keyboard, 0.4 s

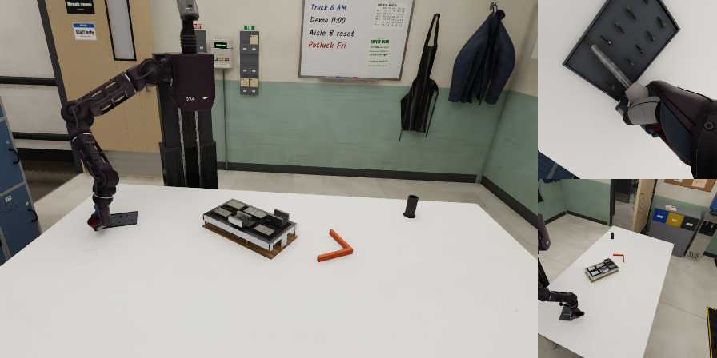R -630 650 992, -76 58 -28, 60 80 2, 0, tips 31 53 86, 16 28 62, 5 26 62, -7 22 60, -18 23 60. Base. Camera 671, 1 41 91, 100 -2 0

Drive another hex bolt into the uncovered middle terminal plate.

> a2 r1 w3 e2 j3
